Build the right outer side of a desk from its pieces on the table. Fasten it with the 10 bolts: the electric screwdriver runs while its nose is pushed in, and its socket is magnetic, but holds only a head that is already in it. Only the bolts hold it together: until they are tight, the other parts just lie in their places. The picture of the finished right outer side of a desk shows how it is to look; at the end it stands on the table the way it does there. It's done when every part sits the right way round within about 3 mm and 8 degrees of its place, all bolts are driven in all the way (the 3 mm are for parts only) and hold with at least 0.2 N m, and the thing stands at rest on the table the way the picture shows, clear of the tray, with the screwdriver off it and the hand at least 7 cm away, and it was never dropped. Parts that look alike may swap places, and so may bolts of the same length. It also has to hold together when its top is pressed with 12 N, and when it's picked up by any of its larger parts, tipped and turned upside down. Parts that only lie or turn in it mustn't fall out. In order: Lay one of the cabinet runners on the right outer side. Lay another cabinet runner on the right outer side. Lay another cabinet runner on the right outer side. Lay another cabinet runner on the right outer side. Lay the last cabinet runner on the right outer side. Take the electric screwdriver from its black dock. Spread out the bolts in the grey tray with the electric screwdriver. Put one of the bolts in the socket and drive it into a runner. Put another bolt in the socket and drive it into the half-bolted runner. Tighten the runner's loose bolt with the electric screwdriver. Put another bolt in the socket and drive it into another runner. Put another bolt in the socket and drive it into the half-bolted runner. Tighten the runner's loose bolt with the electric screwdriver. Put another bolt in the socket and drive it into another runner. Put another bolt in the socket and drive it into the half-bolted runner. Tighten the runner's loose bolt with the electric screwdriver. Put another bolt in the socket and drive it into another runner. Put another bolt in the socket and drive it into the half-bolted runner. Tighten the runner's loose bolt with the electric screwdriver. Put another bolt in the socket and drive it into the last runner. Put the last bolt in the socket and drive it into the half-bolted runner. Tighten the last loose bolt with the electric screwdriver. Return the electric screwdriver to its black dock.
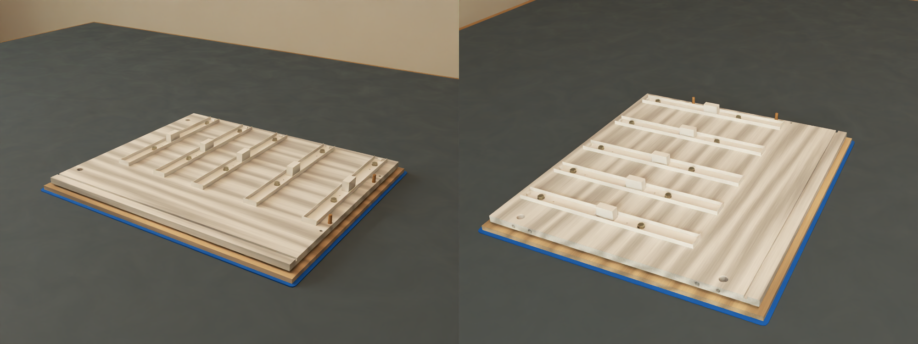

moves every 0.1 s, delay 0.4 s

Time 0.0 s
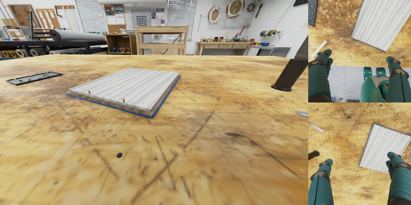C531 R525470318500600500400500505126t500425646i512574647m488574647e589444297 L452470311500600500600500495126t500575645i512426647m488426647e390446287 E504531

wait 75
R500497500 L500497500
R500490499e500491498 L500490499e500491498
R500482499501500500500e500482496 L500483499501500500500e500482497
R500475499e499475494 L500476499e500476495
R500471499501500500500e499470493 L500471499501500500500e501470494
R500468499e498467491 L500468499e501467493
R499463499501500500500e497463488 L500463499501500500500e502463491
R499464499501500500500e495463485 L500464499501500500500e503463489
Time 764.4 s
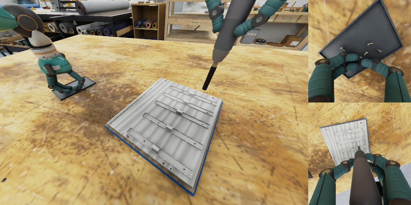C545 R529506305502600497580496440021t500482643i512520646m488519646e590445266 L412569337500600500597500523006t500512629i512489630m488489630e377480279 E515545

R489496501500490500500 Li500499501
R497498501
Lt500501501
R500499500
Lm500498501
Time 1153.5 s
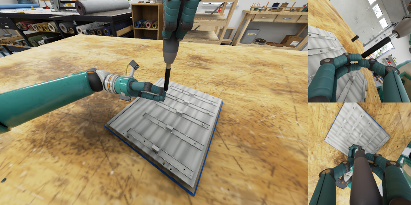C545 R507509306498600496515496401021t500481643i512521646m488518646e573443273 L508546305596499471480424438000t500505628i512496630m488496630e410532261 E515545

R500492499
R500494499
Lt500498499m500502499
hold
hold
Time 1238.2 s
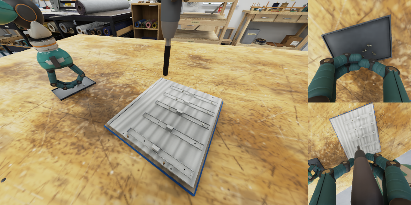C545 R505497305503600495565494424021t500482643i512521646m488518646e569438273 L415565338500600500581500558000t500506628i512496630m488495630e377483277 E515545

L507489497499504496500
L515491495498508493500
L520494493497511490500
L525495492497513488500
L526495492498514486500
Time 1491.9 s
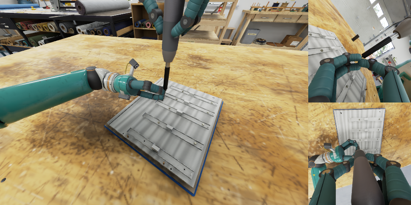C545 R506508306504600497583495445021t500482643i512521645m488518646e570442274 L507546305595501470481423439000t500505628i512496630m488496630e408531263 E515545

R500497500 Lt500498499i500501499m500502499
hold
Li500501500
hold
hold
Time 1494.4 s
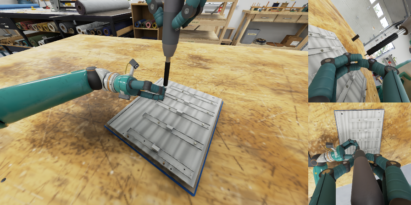C545 R506506306504600497583495445021t500482643i512521645m488518646e570441273 L507546305595501470481423439000t500504628i512497629m488496630e408531263 E515545

hold
hold
hold
hold
hold
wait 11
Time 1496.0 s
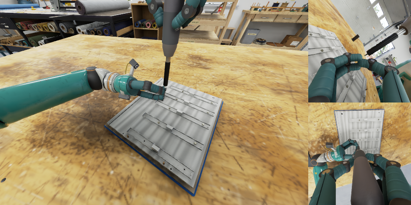C545 R506506306504600497583495445021t500482643i512521645m488518646e570441273 L507546305595501470481423439000t500504628i512497629m488496630e408531263 E515545

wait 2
R500497500 L498500500
R500495499 L495500501t500499500m500502500
R501496494 L489500503502500502500t500499499m500502499
R502500485 L483500506504500504500t500499500m500502500
R505506472 L475502510508501509500t500498499m500502499
R507513459 L467504515511501515500t500499499
R508517452 L461505519514501518500
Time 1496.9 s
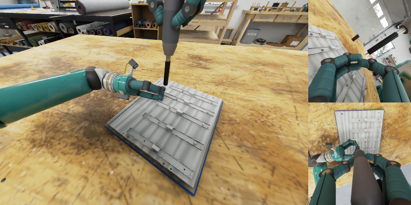C545 R506505306504600497583495445021t500482643i512521645m488518646e570441273 L506546305595501470481423439000t500504628i512497629m488496630e407531263 E515545

R508519449 L457506521515502519500t500498499
R510520450 L455507522515503520500m500502499
R511520453499500499500e512503496 L455507523515504520500
R511520459 L454506523514505521500t500500499i500499500m500500499
R508520467 L453505523514506521500t500503501i500496501m500497500
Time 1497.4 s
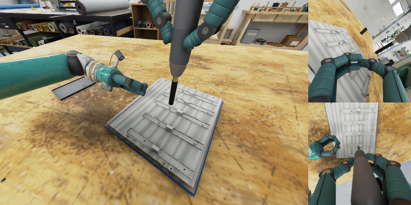C545 R509510289504600497583495445021t500482643i512521645m488518646e578441271 L491548311593525471496432427000t500505628i512497630m488496630e396522267 E515545

R505518481 L455505521514506521500t500507501i500493501m500494500
R502515492 L457506520513506521500
R501513497 L457505520512507521500
R500511499 L456505521512508521500t500502500i500497500m500498500
R500507500 L457505519512508521500
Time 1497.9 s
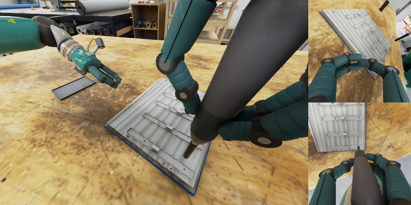C545 R514521266505600497583494445021t500482643i512521645m488518646e584444269 L466553324573564477511455411000t500505628i512496630m488495630e385506273 E515545

L457506518511508522500t500501500
R500500500 L457508519510508522500
L458510521509508522500
L463509519507508520500
L471508515506507516500
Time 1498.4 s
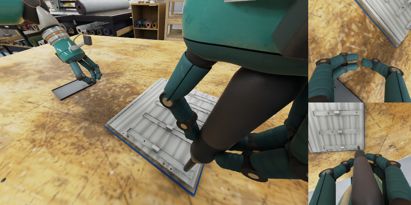C545 R515528264505600497583494445021t500482643i512521645m488518646e583448270 L442556334541590487511481402005t500512629i512489630m488490630e381493277 E515545

L482509509504504510500
L491510504502502505500
L497510502
L500510501
L501507500
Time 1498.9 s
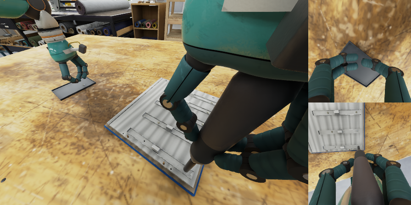C545 R515528264505600497583494445021t500482643i512521645m488518646e583449270 L420561344505600498500498400006t500512629i512489630m488489630e382488281 E515545

L500503500
L500501501
hold
hold
hold
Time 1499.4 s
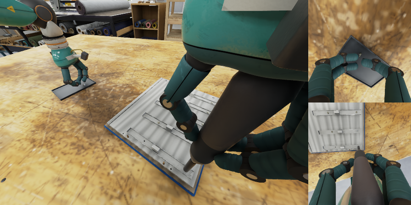C545 R515528264505600497583494445021t500482643i512521645m488518646e583449270 L418566346500600500498500400006t500512629i512489630m488489630e384490282 E515545

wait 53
R500500501
hold
R499500500
R499500500
hold
R500500501
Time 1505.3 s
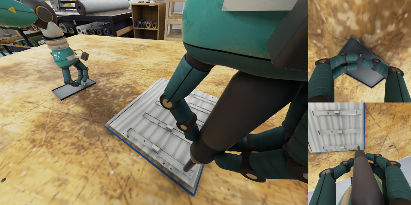C545 R515528264505600497583494445021t500482643i512521645m488518646e583449270 L418566346500600500498500400006t500512629i512489630m488489630e384490282 E515545

R500500501
hold
R499500500
hold
hold
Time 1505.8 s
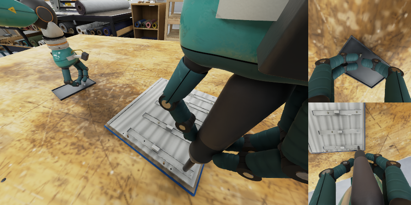C545 R515529264505600497583494445021t500482643i512521645m488518646e583449271 L418566346500600500498500400006t500512629i512489630m488489630e384490282 E515545

R501500500
hold
hold
R499500500
hold
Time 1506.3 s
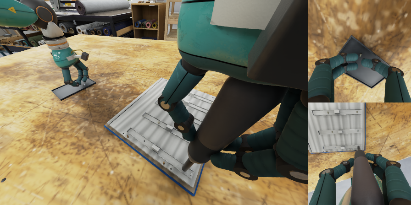C545 R514529264505600497583494445021t500482643i512521645m488518646e583449271 L418566346500600500498500400006t500512629i512489630m488489630e384490282 E515545

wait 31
R501500501
R502500501
hold
R500500499
hold
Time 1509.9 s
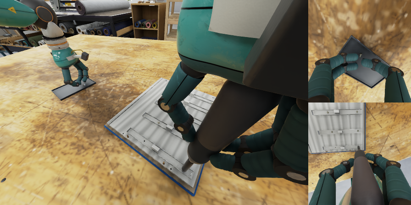C545 R514530264505600497583494445021t500482643i512521645m488518646e583450271 L418566346500600500498500400006t500512629i512489630m488489630e384490282 E515545

R500501499
R500501500
hold
hold
hold
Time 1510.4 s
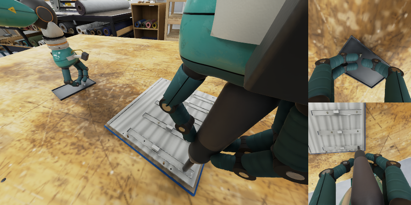C545 R515530264505600497583494445021t500482643i512521645m488518646e583450271 L418566346500600500498500400006t500512629i512489630m488489630e384490282 E515545

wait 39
R500502500
R500504500
R500505500
R500505499
hold
hold
R501504500
hold
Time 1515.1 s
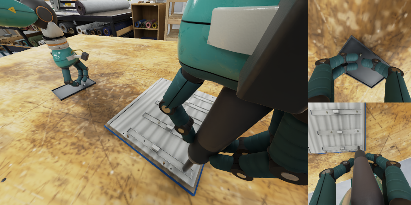C545 R515531264505600497583494445021t500482643i512521645m488518646e583451271 L418566346500600500498500400006t500512629i512489630m488489630e384490282 E515545

R501503500
hold
hold
R501503501
hold
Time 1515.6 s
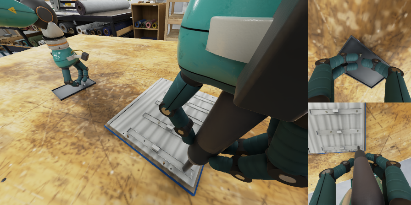C545 R515532264505600497583494445020t500482643i512521645m488518645e583451271 L418566346500600500498500400006t500512629i512489630m488489630e384490282 E515545

hold
R500501500
R500500500
R500499501
R500499501
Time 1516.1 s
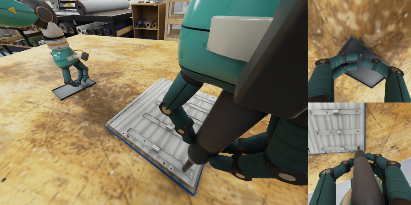C545 R515532264505600497583494445020t500482643i512521645m488518645e583451271 L418566346500600500498500400006t500512629i512489630m488489630e384490282 E515545

hold
hold
hold
hold
hold
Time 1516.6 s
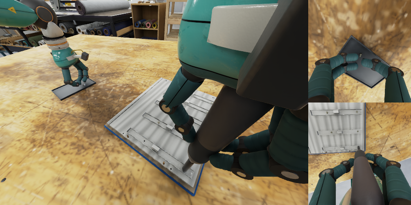C545 R515531265505600497583494445021t500482643i512521645m488518646e583451271 L418566346500600500498500400006t500512629i512489630m488489630e384490282 E515545

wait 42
R500498500 L500502500
R500494500e500493499 L501505500
R500483500 L501507500
R501471500 L500507500
R500464504500502500500 L500506499
R499461509500506500500 L500504499
R496463521500515500500 L500502500
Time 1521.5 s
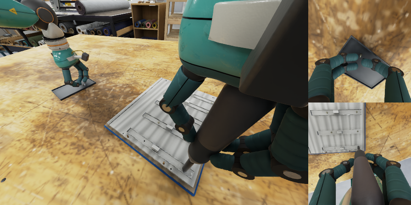C545 R515530264505600496583494445021t500482643i512521645m488518646e583450271 L418567346500600500498500400006t500512629i512489630m488489630e384491282 E515545

R493467532500524501500
R490474543500530500500e490486500 Lm500499501
R489480549500533500500
R488483550501534500500
R488483549501535500500
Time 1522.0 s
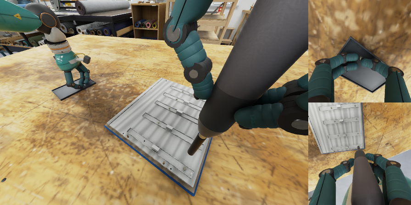C545 R514513269504600496577494436021t500482643i512521645m488518646e585439268 L418569346500600500498500400006t500512629i512489630m488490630e385492282 E515545

R488483546500533500500 Lt500501501i500499501
R488485542500529500500
R490490529501520500500 Lm500498501
R494494516501511500500 L499501499
R498497506501505500500
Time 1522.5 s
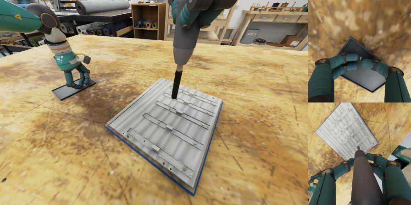C545 R508502294501600495527495404021t500482643i512521645m488518646e576434269 L418569346500600500498500400006t500512629i512489630m488489630e385492282 E515545

Lt500501501i500499501
R500499500
R500499500500500500500 Lm500499501
hold
hold
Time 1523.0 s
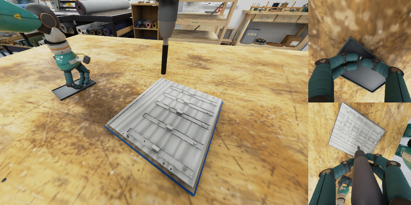C545 R504497307499600494494494400021t500482643i512521645m488518646e568434271 L418569346500600500498500400007t500512629i512489630m488489630e385492282 E515545

hold
hold
Lm500499501
hold
hold
Li500500501
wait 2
L499502500
hold
Lt500500501
Li500499501
hold
Lm500500501
L499500500
Lt500495500i500505500m500505500
Lm500506500
Lt500495499i500506499m500506499
Lt500500499i500501499m500501499
Lt500498499i500502499m500502499
Lt500497498i500503499m500503499
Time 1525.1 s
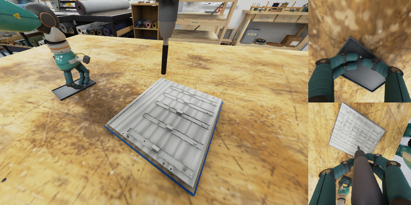C545 R504497307499600494494494400021t500482643i512521645m488518646e568434271 L418569346500600500498500400005t500511630i512490631m488489631e385492282 E515545

Li500503499m500503499
hold
hold
hold
hold
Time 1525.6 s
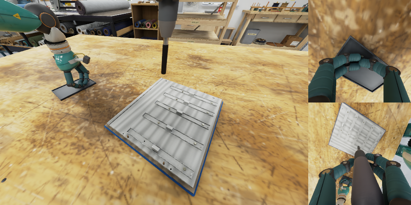C545 R504497307499600495494495400021t500482643i512521645m488518646e568434271 L418569346500600500498500400000t500506629i512495630m488495630e385492282 E515545

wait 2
L500499500
L500497500
L500496500
L500495500
L500494500
L500493500
L500494499
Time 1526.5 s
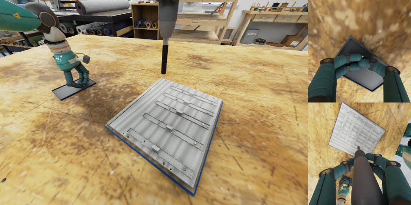C545 R504497307499600495494495400021t500482643i512521645m488518646e568434271 L418569346500600500498500400000t500506628i512496630m488496630e385491282 E515545

L500496500
L500498500
hold
hold
hold
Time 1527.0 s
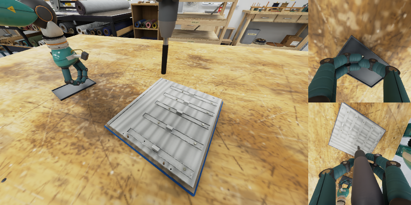C545 R504497307499600495494494400021t500482643i512521645m488518646e568434271 L418566346500600500498500400000t500506628i512496630m488496630e384490282 E515545

hold
hold
hold
hold
hold
hold
hold
hold
hold
hold
hold
hold
hold
hold
hold
hold
hold
hold
hold
hold
hold
Rt500522490
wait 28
L500499500
L500496500
L501492500
L503488498500499498500
L508488496499498496500
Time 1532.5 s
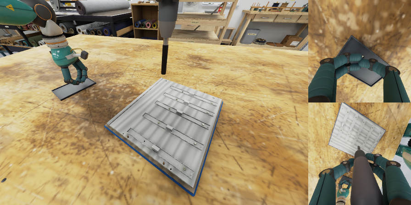C545 R504497307499600495494494400021t500482643i512521645m488518646e568434271 L418565346500600500498500400000t500506628i512496630m488496630e384490282 E515545

L515491493497497492500
L522495490495496489500
L526497486494495487500
L528497484494494486500
L529496485494494485500
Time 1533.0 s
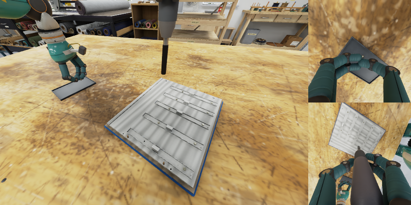C545 R504497307499600495494495400021t500482643i512521645m488518646e568434271 L420561345503600499499500400000t500506628i512496630m488496630e382488281 E515545

L529495486494494485500
L530494488493494485500
L529494488493494485500
L529495487493495486500
L529496486492495486500
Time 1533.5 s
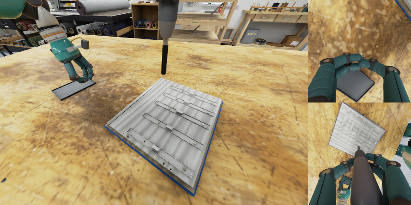C545 R504497307499600494494494400021t500482643i512521645m488518646e568434271 L434558338527596491508489401000t500506628i512496630m488496630e382490279 E515545

L529496486492495486500
L528497486492495486500
L528496487492496486500
L528497486491496486500
L528497486491496486500
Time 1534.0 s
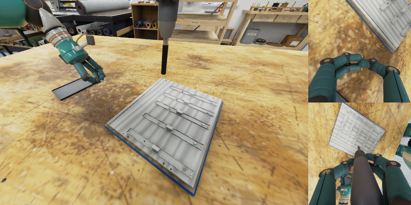C545 R504497307499600494494494400021t500482643i512521645m488518646e568434271 L451555331552584484513473404000t500506628i512496630m488496630e382496277 E515545

L528497485491496486500
L528497484491496486500
L527496484491497486500
L527496485490497486500
L528497486490497487500
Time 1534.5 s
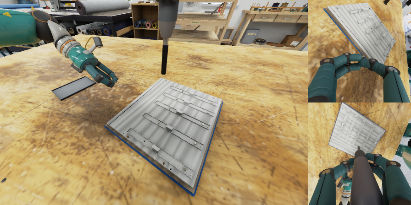C545 R504497307499600495494494400021t500482643i512521645m488518646e568434271 L466553324573565477511456411000t500506628i512496630m488496630e385505274 E515545

L530496486490498487500
L532496486490498487500
L531496486490498486500
L530496487490498487500
L529497487490499487500t500498499i500502499
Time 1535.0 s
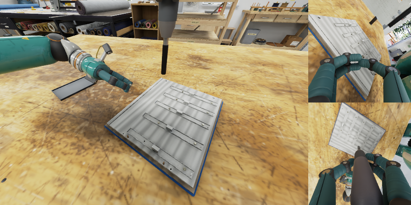C545 R504497307499600495494494400021t500482643i512521645m488518646e568434271 L482550316588540473503439421000t500506628i512496630m488496630e390515269 E515545

L527497487492500489500
L521498489494500492500
L516498491496499496500t500498499m500502499
L511500494
L508500497500500499500
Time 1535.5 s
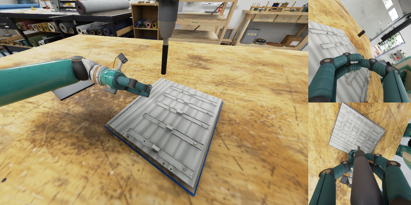C545 R504497307500600495494495400021t500482643i512521645m488518646e568434271 L498547308595512471488426433000t500506628i512496630m488496630e401526265 E515545

L505500499
L503500499
hold
hold
hold
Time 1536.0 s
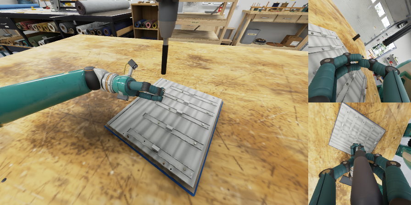C545 R504497307500600495494495400021t500482643i512521645m488518646e568434271 L507547305596502471483424438000t500506628i512496630m488496630e407530263 E515545

hold
hold
hold
hold
hold
hold
hold
hold
hold
hold
hold
hold
hold
hold
hold
hold
hold
hold
hold
hold
hold
hold
hold
hold
hold
hold
hold
hold
hold
Rt500523489
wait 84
R500500500
R500502500500501500500
R501506499500502499500
R503512498501503499500
R504517497501504499500
R504516497501504499500
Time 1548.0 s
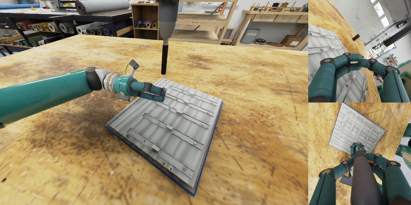C545 R504498307499600495494495400021t500482643i512521645m488518646e568434271 L507547304596502471482424438000t500506628i512496630m488496630e407531263 E515545

R501512498
R500507500 L500499500
R500505500
R500503500
hold
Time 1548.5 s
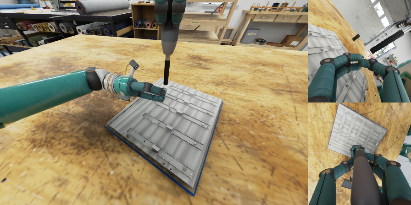C545 R506505306501600496488496401021t500482643i512521645m488518646e569436272 L507547304596502471482424438000t500506628i512496630m488496630e407531263 E515545

R500500499
hold
hold
Ri500476489
hold
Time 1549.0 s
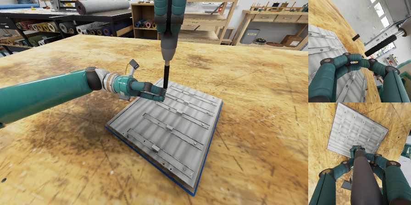C545 R505507306501600496488496401021t500482643i512521645m488518646e569437272 L507546304596502471482424438000t500506628i512496630m488496630e407531263 E515545

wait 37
Rm500487496
hold
hold
Ri500476490m500487495
hold
hold
hold
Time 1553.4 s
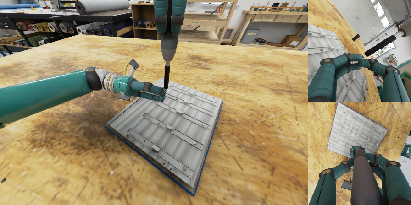C545 R505507306501600496488496401021t500482643i512521645m488518646e570437272 L507546304596502471482424438000t500506628i512496630m488496630e407531263 E515545

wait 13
R499500500
R499501500
R500502500
hold
R500501500
hold
R500500500
Li500501500m500501500
